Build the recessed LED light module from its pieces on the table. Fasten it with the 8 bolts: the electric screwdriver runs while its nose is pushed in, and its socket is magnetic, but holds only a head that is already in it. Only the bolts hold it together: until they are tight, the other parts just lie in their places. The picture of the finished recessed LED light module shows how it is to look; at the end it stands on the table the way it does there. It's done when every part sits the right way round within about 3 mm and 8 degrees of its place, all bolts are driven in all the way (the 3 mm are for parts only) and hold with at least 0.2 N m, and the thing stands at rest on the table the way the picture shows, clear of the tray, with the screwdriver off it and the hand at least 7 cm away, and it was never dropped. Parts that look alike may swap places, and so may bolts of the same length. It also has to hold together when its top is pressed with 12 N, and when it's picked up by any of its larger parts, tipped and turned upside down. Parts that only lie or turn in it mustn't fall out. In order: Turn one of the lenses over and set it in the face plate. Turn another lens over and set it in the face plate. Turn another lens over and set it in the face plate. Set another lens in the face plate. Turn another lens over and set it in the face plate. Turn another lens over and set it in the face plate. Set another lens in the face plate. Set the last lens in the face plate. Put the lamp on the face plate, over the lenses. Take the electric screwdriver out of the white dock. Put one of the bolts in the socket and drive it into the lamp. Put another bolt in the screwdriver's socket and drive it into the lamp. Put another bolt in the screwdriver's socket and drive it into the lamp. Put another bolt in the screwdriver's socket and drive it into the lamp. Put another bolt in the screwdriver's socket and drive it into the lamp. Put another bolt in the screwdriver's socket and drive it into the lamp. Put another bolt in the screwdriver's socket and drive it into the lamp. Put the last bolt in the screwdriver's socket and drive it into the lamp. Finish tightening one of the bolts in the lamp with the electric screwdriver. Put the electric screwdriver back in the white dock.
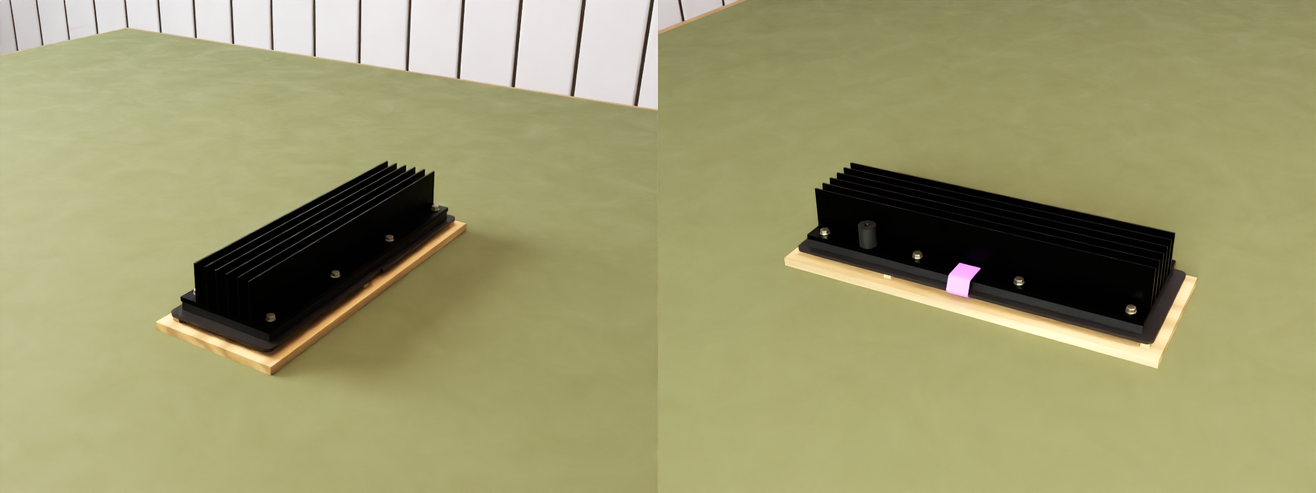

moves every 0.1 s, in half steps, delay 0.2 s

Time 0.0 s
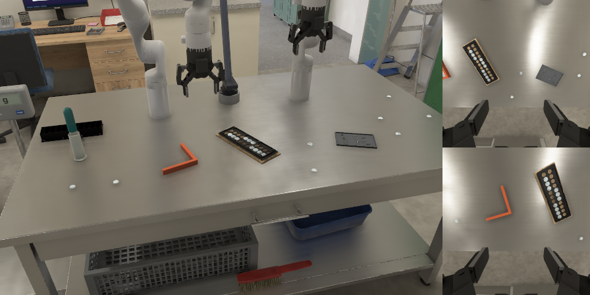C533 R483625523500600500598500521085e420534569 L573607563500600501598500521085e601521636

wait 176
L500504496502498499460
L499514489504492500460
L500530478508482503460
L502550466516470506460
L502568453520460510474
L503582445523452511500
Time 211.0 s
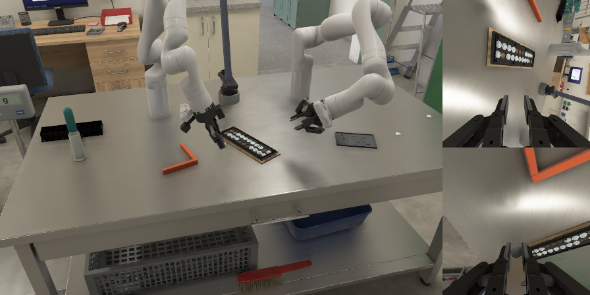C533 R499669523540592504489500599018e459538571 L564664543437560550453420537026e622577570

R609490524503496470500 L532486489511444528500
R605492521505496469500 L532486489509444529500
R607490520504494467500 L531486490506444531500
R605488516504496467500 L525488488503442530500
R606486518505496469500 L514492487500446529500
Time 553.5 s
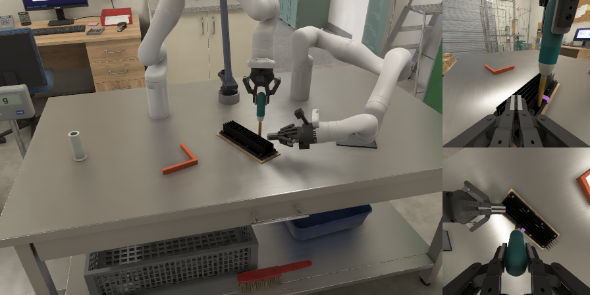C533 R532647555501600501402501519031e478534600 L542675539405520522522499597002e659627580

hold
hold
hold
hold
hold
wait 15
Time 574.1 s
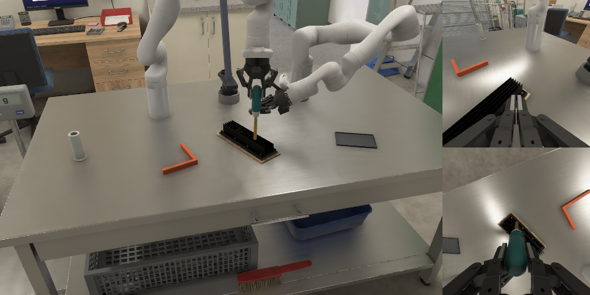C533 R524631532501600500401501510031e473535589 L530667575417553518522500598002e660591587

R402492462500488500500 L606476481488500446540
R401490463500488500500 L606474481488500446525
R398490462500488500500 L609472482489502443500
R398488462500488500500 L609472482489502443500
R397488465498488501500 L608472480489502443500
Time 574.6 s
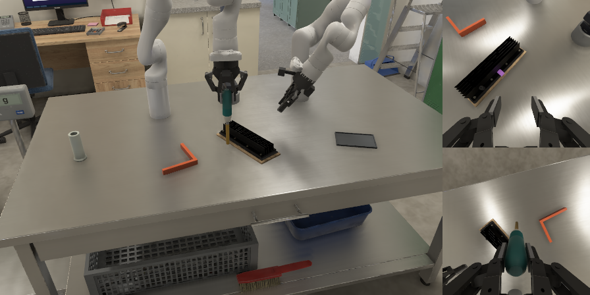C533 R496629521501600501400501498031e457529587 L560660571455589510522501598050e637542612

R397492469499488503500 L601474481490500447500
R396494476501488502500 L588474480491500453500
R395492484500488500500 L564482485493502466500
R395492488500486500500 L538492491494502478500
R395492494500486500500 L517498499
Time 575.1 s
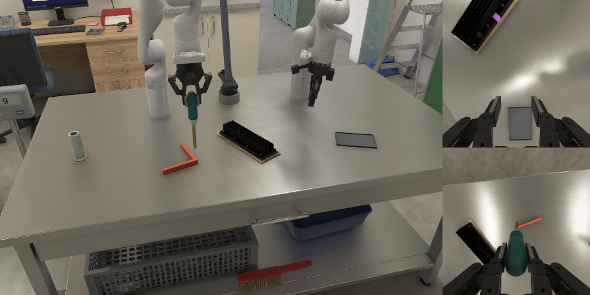C533 R472627514501600501401501488031e448527586 L583653566492600502522500598050e620530622

R394492500500488500500 L507500501499500494500
R393492507500488500500 L501500502501500497500
R393490509500488500500
R395488512501488502500
R397484516500488500500
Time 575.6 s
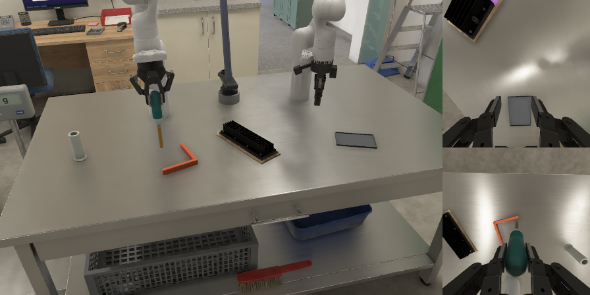C533 R441625514501600501403502475031e435524590 L586653566499600500522500597050e616528624

R398490524500486500500
R398496528500486500500
R399492530500488500500
R398492533501488502500
R399490535501488502500
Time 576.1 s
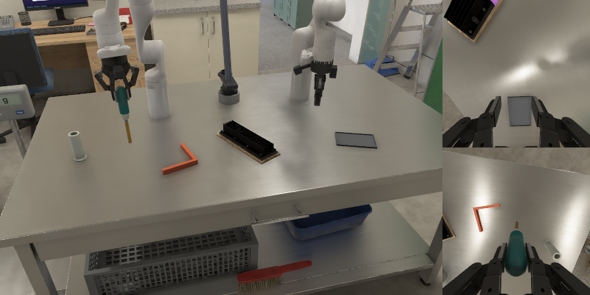C533 R417623519501600501407502464031e429523594 L586653566499600500522500597050e616528623

R400492536500488500500
R399492539500488500500
R399492539500488500500
R401490538501488502500
R401490538500490500500
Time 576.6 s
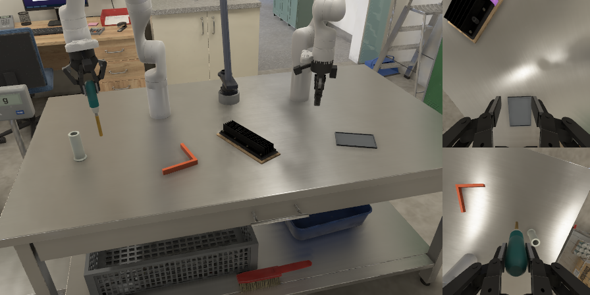C533 R388621530501600501412502453031e422522598 L586653566499600500523500597050e616528623

R411492536500490500500
R420496532500492500500
R445498519501492502500
R468496511
R486496504
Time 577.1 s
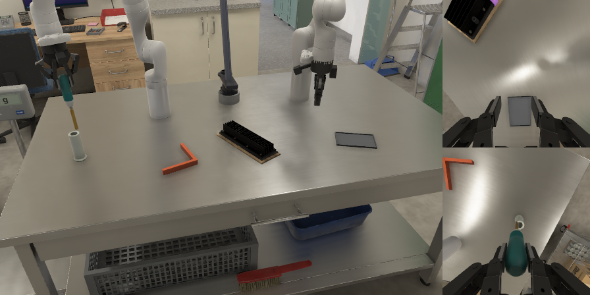C533 R366619538501600501416502445031e415523597 L586653566499600500523500597050e616528623

R492496502
hold
R500498500
hold
hold
hold
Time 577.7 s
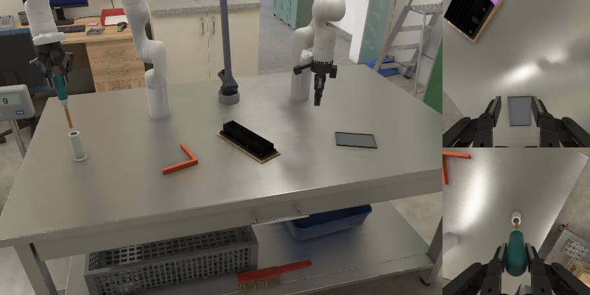C533 R364619539501600501417501445031e415523597 L586653566499600500523500597050e616528623

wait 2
R500502500
R500510500
R503522501
R503538501
R503548501
R503552501
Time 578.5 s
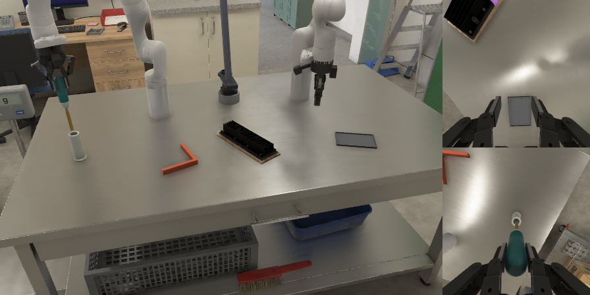C533 R365622539501600501417501445031e415523596 L586653566499600500523500597050e616528623

R501552502
R500552500
R500552500
R502550499
R500550500
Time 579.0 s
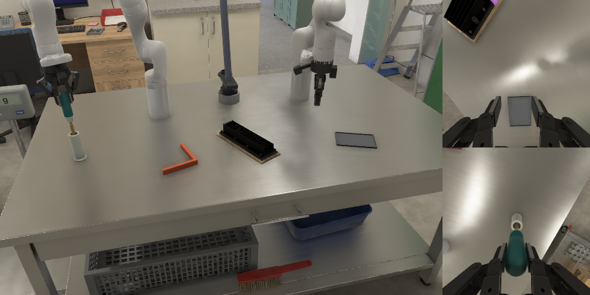C533 R365637539501600502417501445031e413524593 L586653566499600500523500597050e616528623

R500548500
R500540500
R500526500
R500514500
R500504500
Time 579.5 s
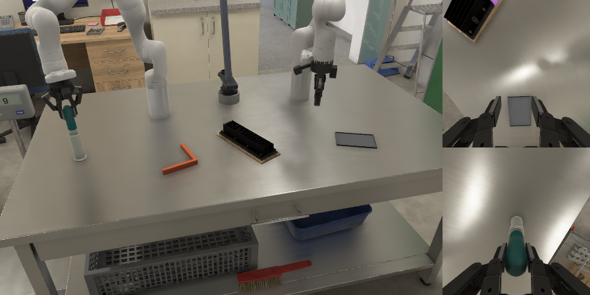C533 R365649539501600502417501445031e410527588 L586653566499600500523500597050e616528623

hold
R500500500499498498500
hold
hold
R502500499500500500519
hold
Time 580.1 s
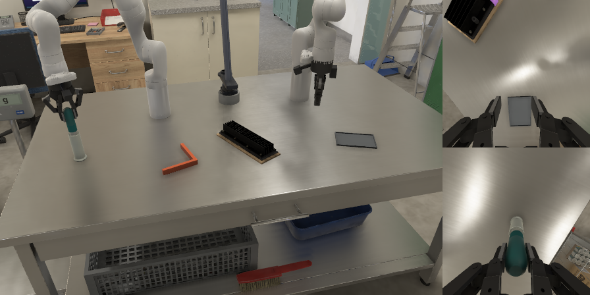C533 R365650539501600501417502444031e409527587 L586653566499600500523500597050e616528623

hold
hold
hold
R499492503
R499480503
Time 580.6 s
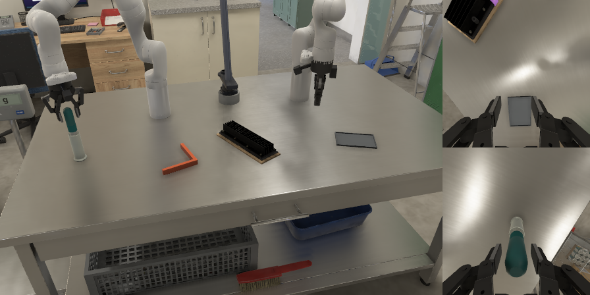C533 R365650539501600501417502444050e409527587 L586653566499600500523500597050e616528623

R497460499
R498446496
R501438497
R504440498
R502452499
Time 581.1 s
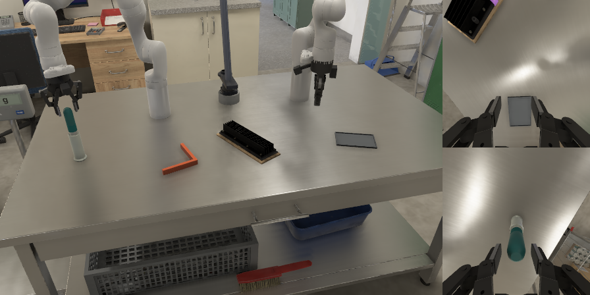C533 R365643539501600501417501444050e411525590 L586653566499600500523500597050e616528623

R500466500
R500484500
R500494500
hold
hold
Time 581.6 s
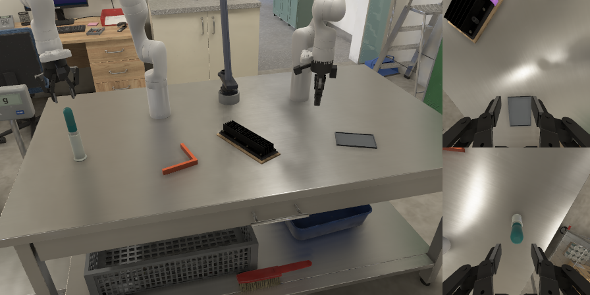C533 R365632539501600501417501444050e413524594 L586653566499600500523500597050e616528623

hold
hold
hold
hold
hold
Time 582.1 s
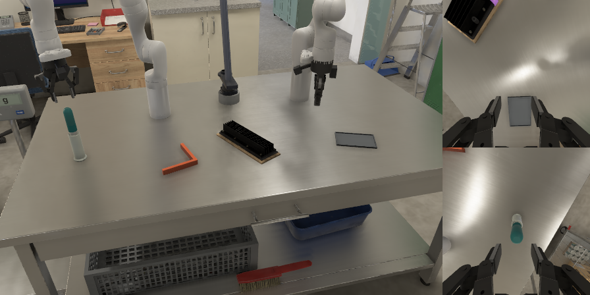C533 R365632539501600501417501444050e413524594 L586653566499600500523500597050e616528623

hold
hold
hold
hold
hold
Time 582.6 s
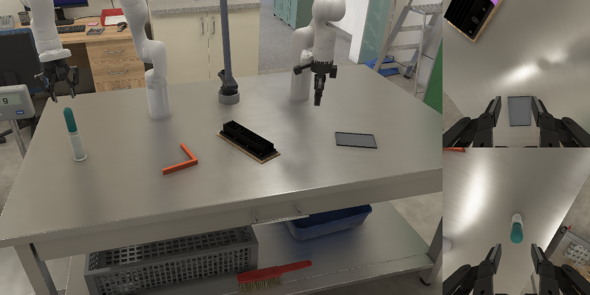C533 R365632539501600501417502444050e413524594 L586653566499600500523500597050e616528623

done
